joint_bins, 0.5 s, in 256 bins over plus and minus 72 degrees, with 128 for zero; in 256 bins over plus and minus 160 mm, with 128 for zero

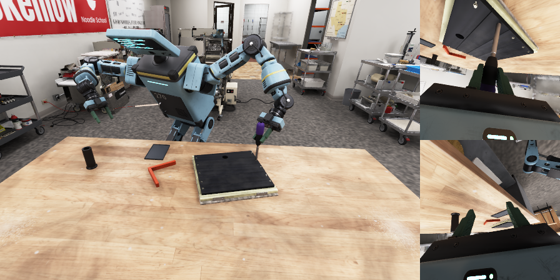R joints -39 117 62 121 -60 47 131, 438 -181 114, 0 62 -79, -100 0 0, 70. L joints 53 135 -94 100 38 56 47, 218 668 149, 75 -20 -63, 26 97 0, 29. Torso joints 337. Base. Camera 1051 961 594, -73 -49 -47, -56 83 1

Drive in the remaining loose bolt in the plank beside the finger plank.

128 128 128 128 128 128 128 162 128 128 128 128 128 128 128 0 128 128 128 128
